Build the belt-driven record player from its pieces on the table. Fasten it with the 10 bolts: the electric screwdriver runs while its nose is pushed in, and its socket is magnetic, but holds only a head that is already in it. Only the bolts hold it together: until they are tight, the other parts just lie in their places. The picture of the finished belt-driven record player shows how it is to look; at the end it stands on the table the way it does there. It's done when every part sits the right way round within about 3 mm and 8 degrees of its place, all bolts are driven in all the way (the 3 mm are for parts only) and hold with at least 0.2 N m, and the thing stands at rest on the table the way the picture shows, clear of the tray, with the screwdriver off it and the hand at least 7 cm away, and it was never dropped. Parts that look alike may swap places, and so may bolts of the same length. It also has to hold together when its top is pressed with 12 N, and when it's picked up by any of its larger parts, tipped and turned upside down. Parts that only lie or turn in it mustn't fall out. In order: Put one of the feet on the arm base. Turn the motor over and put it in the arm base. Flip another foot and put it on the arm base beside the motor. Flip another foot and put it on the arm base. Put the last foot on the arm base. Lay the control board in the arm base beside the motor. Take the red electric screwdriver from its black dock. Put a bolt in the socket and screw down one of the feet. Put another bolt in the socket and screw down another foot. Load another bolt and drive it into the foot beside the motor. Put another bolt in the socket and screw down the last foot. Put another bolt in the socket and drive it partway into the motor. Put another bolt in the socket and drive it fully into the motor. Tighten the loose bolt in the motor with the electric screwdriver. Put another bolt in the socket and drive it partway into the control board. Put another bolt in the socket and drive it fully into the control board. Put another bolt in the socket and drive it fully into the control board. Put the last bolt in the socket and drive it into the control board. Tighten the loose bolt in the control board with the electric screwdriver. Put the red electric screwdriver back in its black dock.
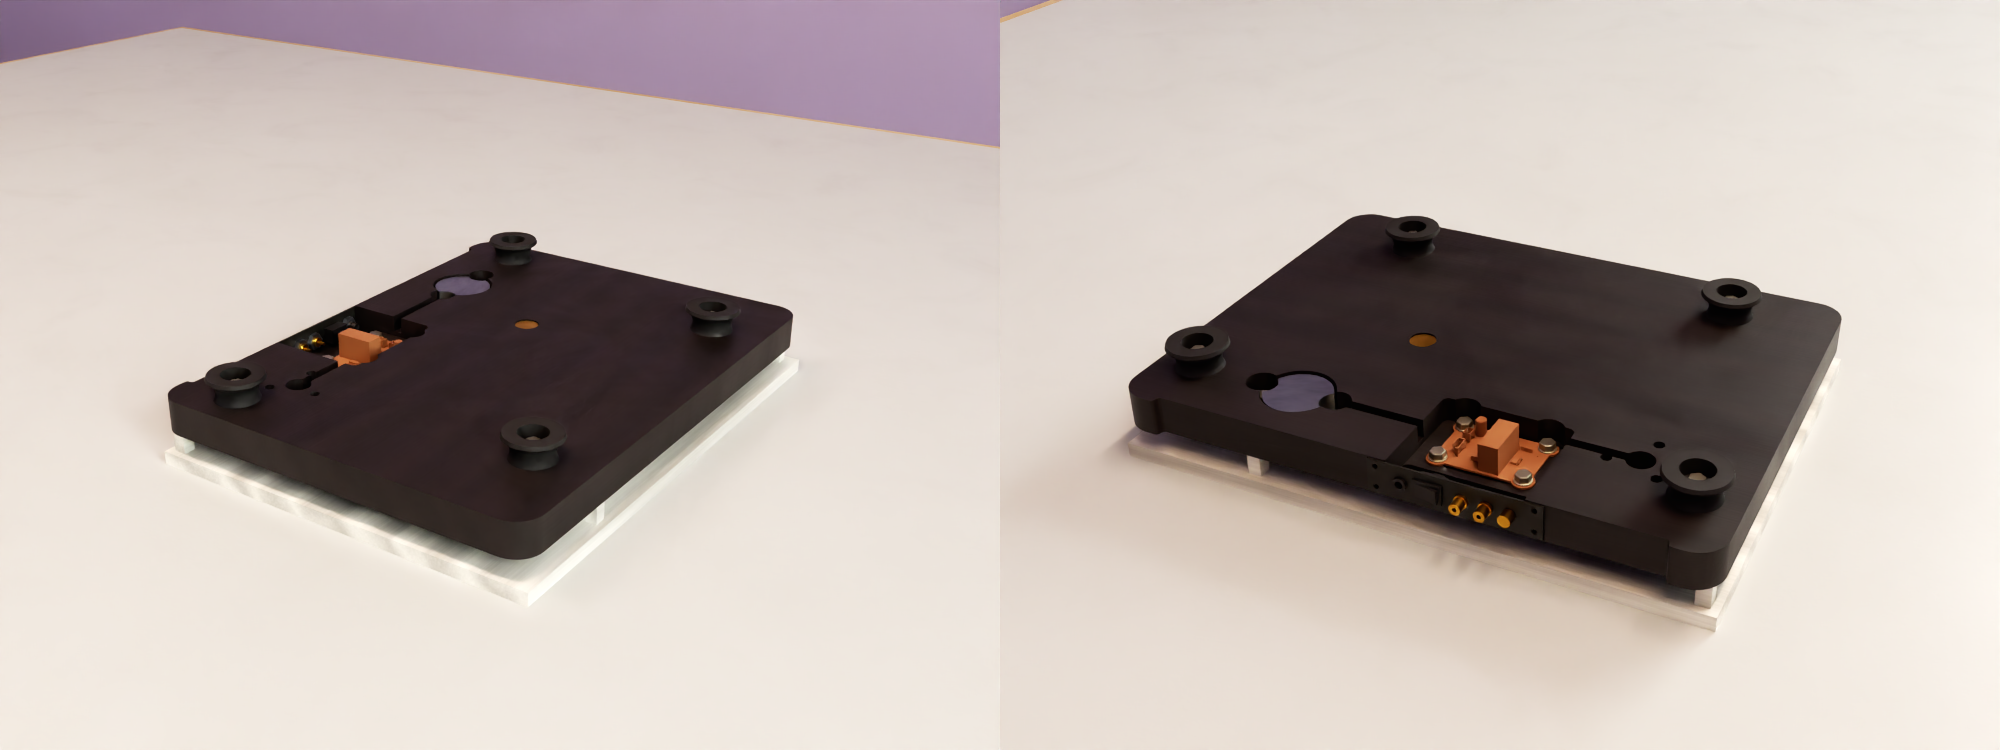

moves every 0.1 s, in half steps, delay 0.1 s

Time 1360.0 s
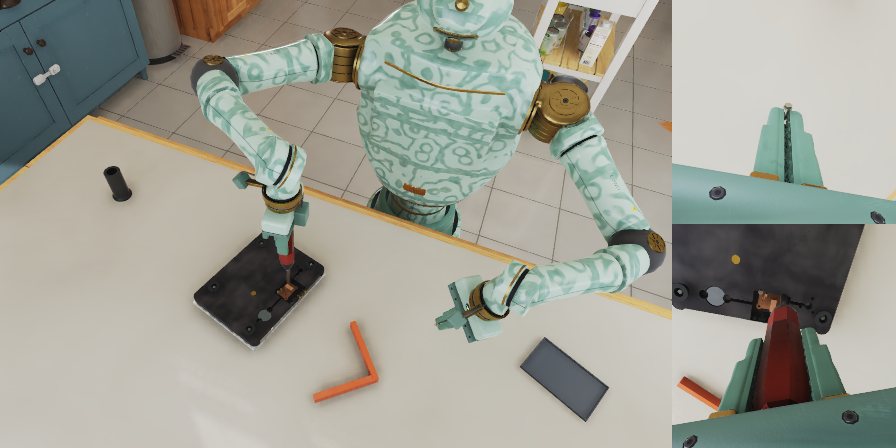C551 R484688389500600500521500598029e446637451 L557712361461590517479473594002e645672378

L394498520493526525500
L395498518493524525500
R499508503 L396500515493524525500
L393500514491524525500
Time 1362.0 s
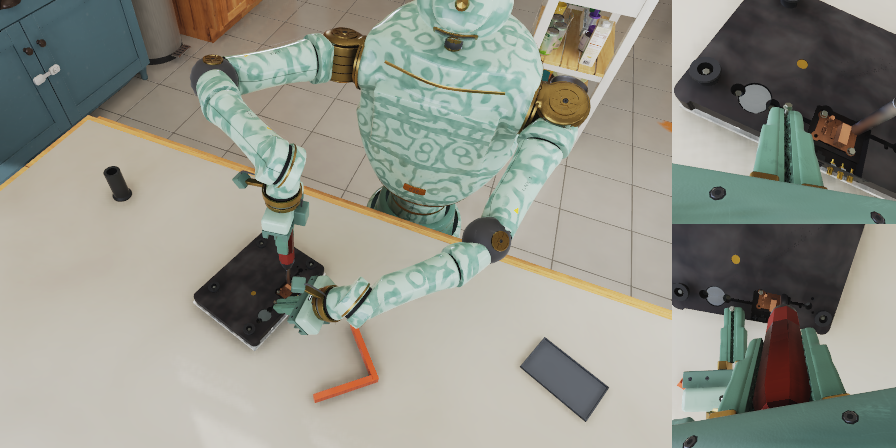C551 R484688389500600500521500598029e446637451 L479719372428563529538501592002e583680389

hold
hold
hold
hold
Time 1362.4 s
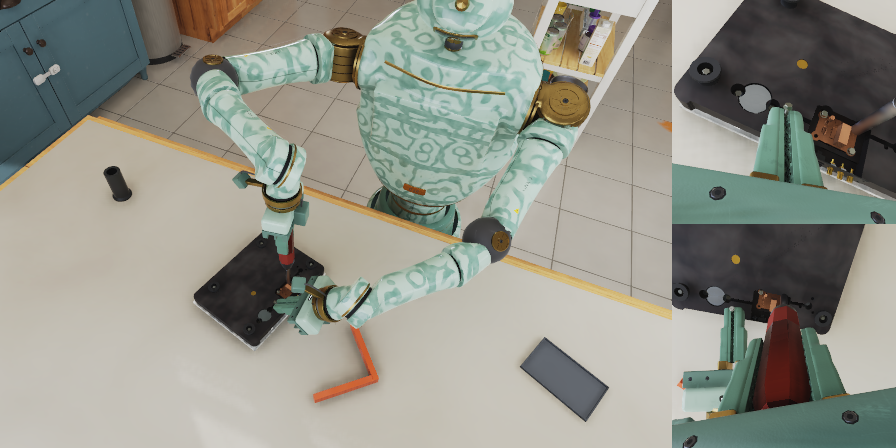C551 R484688389500600500521500598029e446637451 L479719372428563529538501592002e583680389

hold
hold
hold
hold
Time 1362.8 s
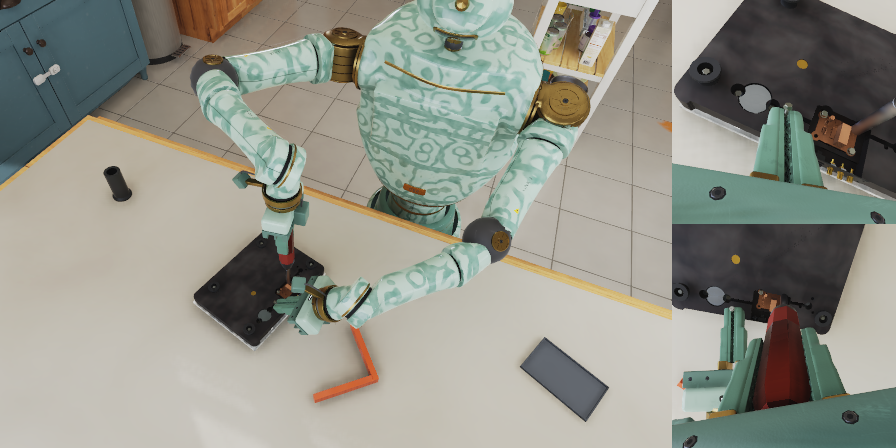C551 R484688389500600500521500598029e446637451 L479719372428563529538501592002e583680389

hold
hold
hold
hold
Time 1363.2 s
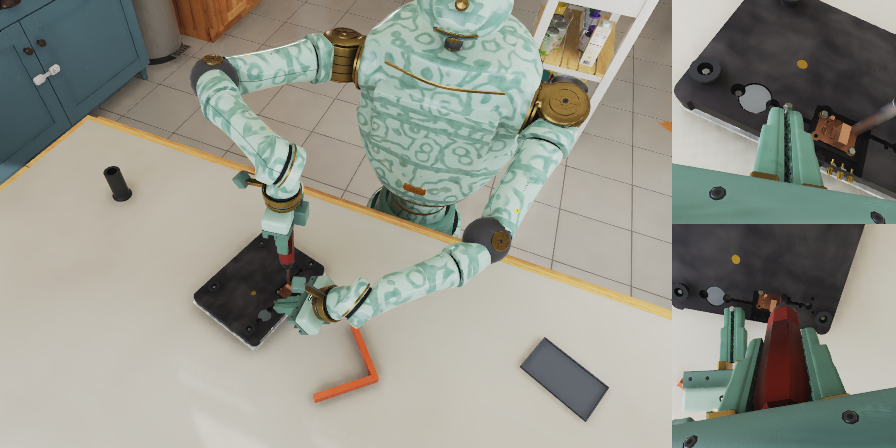C551 R484688389500600500521500598029e446637451 L479719372428563529538501592002e583680389

hold
hold
hold
hold
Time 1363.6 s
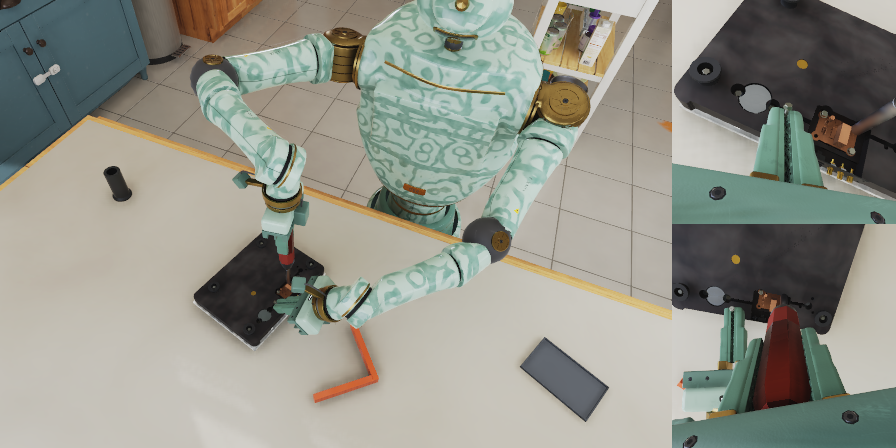C551 R484688389500600500521500598029e446637451 L479719372428563529538501592002e583680389

hold
hold
hold
hold
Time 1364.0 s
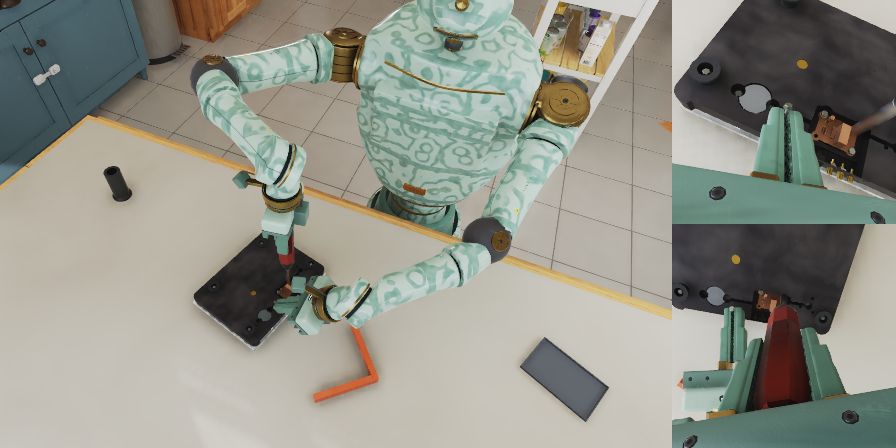C551 R484688389500600500521500598029e446637451 L479719372428563529538501592002e583680389

hold
hold
hold
hold
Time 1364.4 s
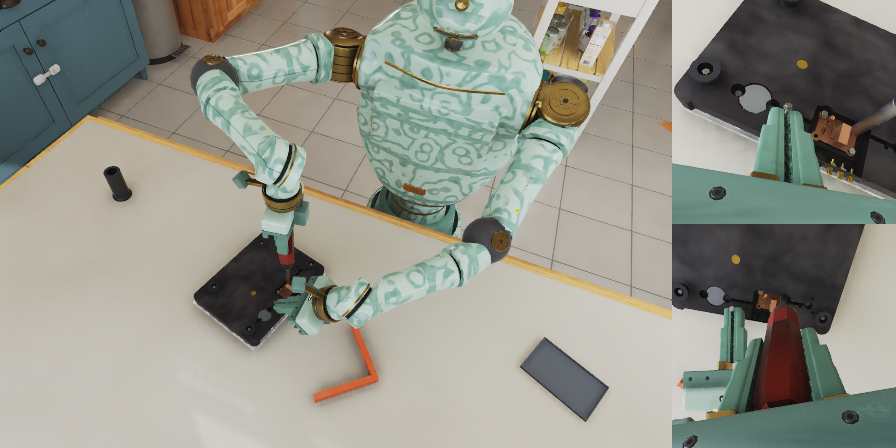C551 R484688389500600500521500598029e446637451 L479719372428563529538501592002e583680389

Le501488493
Le504474483
R500510500 L502508499e503466481
Le501466482
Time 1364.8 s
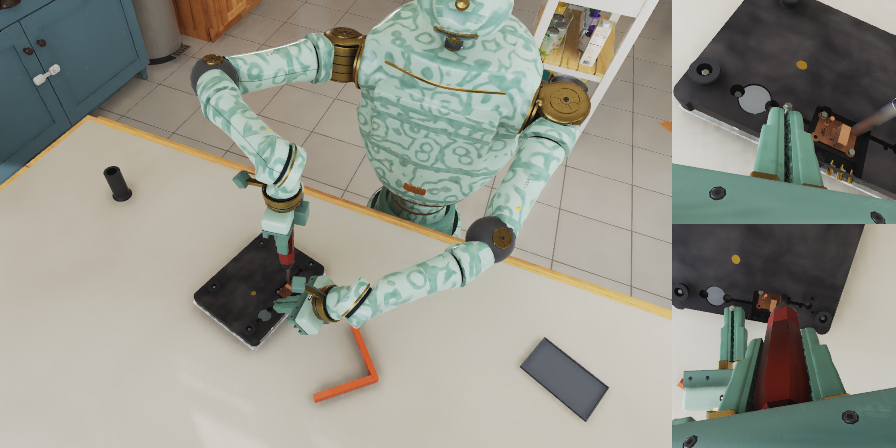C551 R484688389500600500521500598029e446637451 L479719372428563529538501592002e583676387

Le499464483
Le496464486
Le495464489
Le492466492
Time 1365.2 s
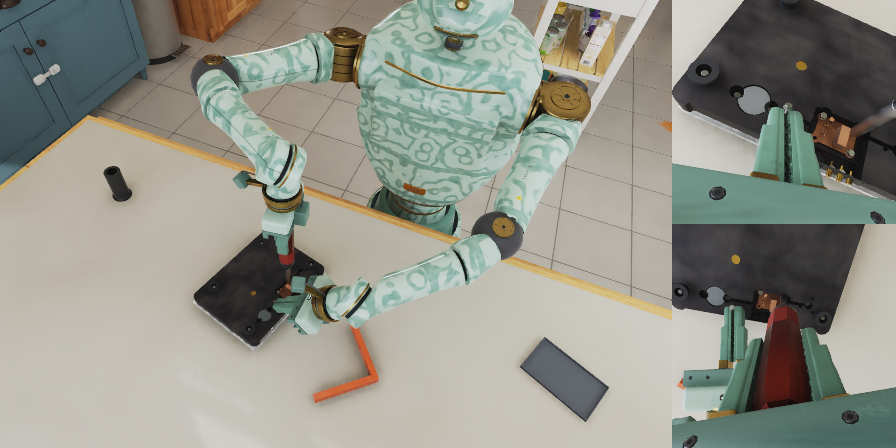C551 R484688389500600500521500598029e446637451 L479719372428563530538501592002e583668384

Le491466495
Le488466496
Le487466499
Le486468502
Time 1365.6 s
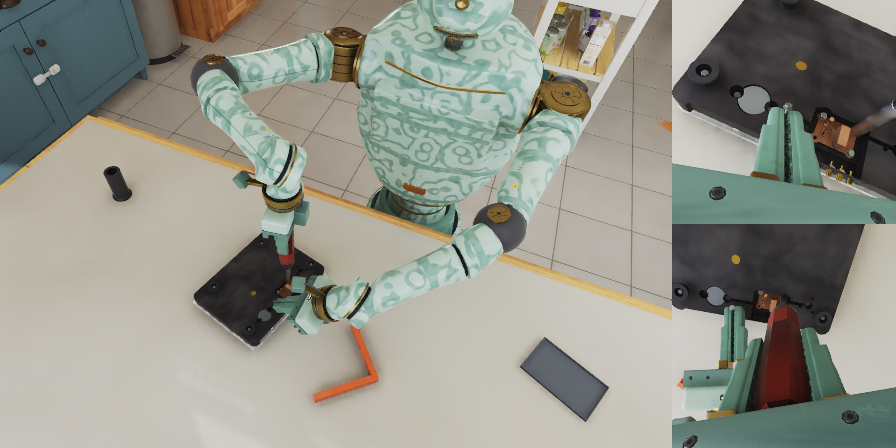C551 R484688389500600500521500598029e446637451 L479719372428563530538501592002e581661383

Le484470504
Le483472505
Le482474508
hold
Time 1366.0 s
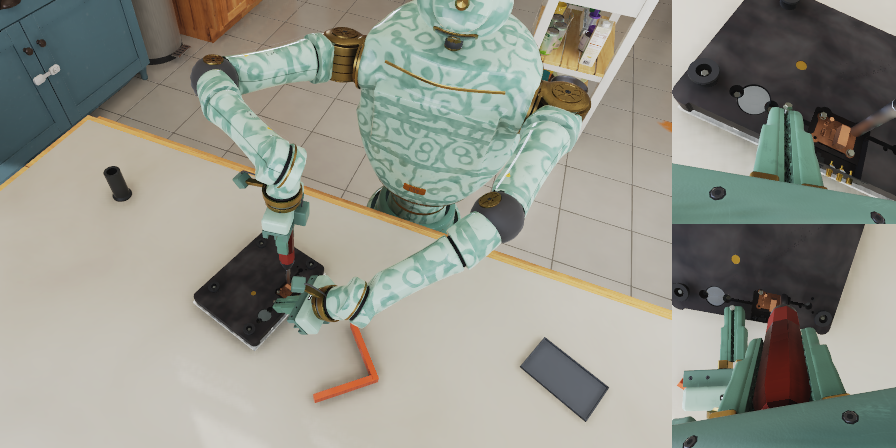C551 R484688389500600500521500598029e446637451 L479719372428563530538501592002e578655384

hold
hold
hold
hold
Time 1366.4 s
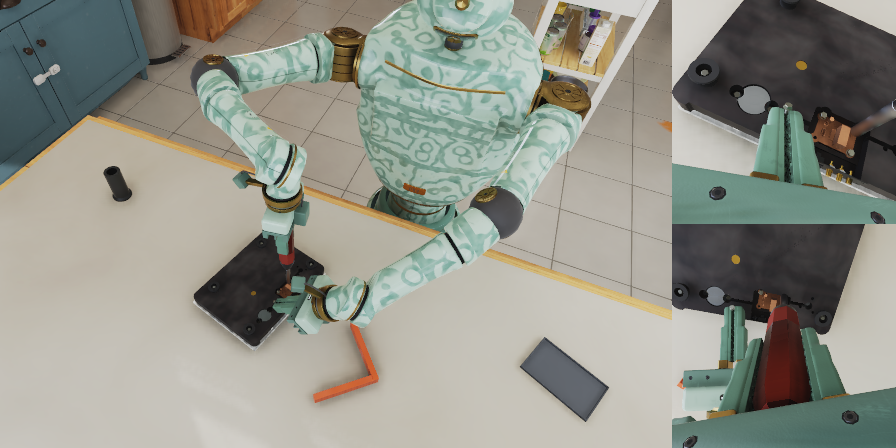C551 R484688389500600500521500598029e446637451 L479719372428563529538501592002e578654384

hold
R498508501
R498506501
R500502500
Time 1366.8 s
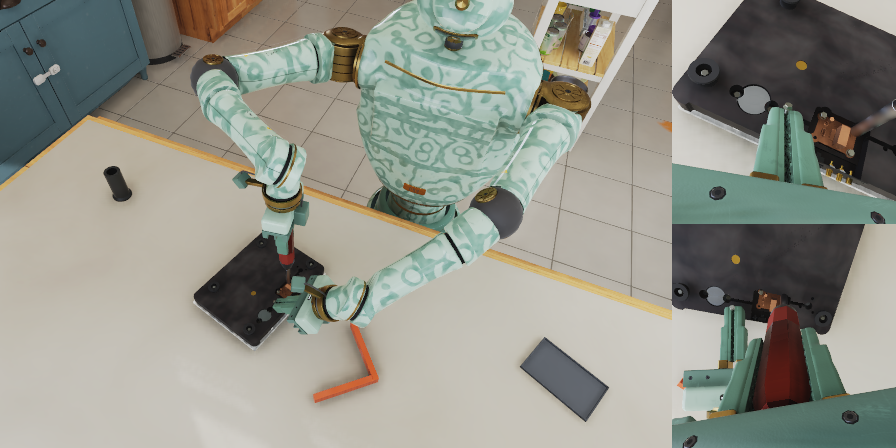C551 R484688389500600500521500598029e446637451 L479719372428563529538501592002e578654384

R500494500
R500486500
R498476501 L503506497
R500460500 L504500498499500498500
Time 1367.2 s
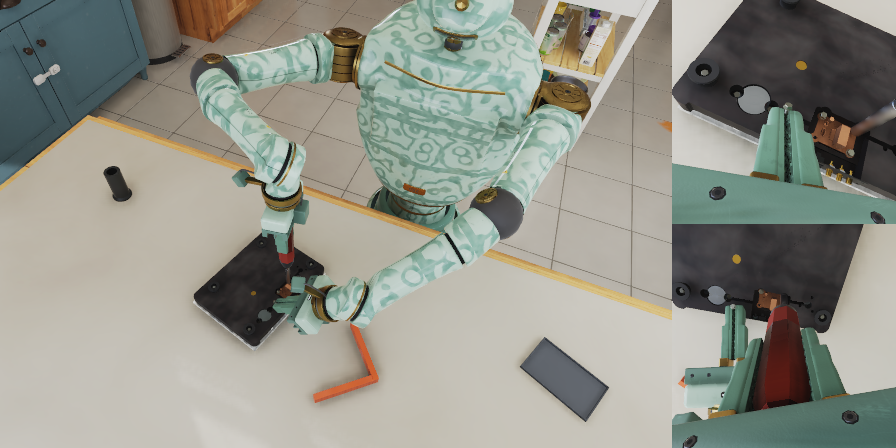C551 R483684389500600500521500598029e446635451 L479719372429563530539500592002e578654384

R504450500 L504480500501502502500e513494490
R513438501 L510456504506504508500
R529426501 L530436516512508519500
R546422501 L552432526516512528500
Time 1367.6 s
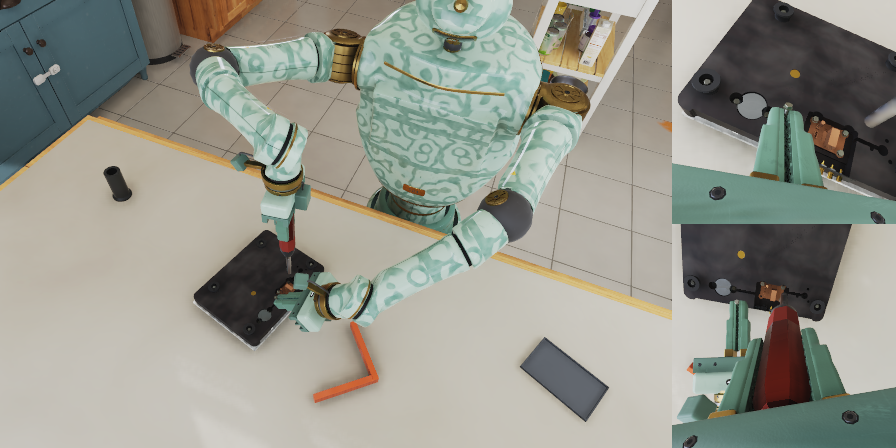C551 R487670389500600500521500598029e449628450 L483710374424555536542499591002e585651379

R565426501 L575444534518514534500
R578434500 L591464542521516535500
R586446499 L603476544522516537500
R591458499 L604482541519514535500
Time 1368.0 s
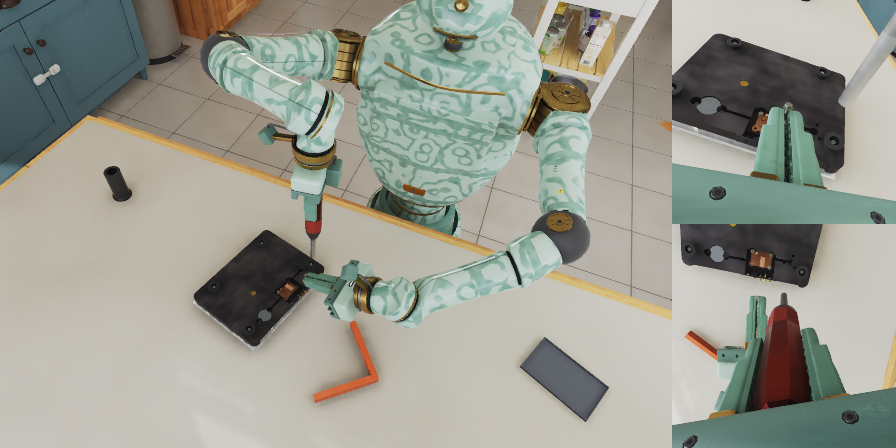C551 R502658389500600500521500598029e458619444 L500703381418532548550499586002e610658372

R591476501 L599488539517512532500e604558505
R581488501 L586494536515510526500
R555496501 L560498525511508517500
R531500502 L536502513
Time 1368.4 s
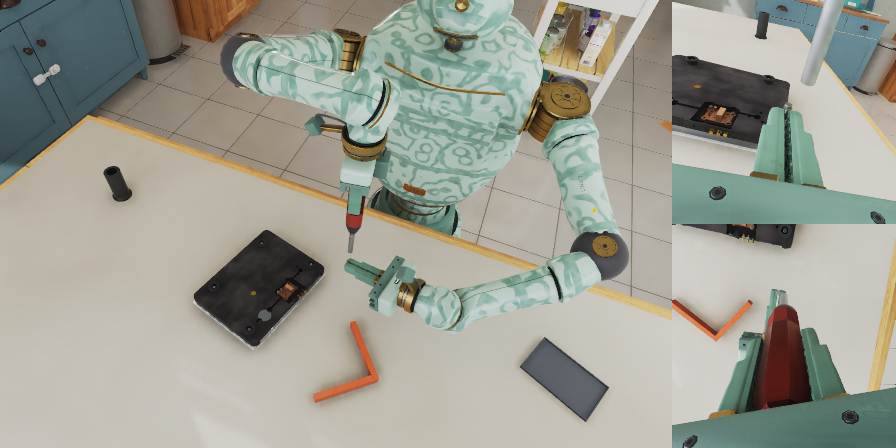C551 R519655389500600500522500598029e467617437 L518701388418512556556500583002e628668373

R513502501 L516502508
R505500502 L507500506
hold
hold
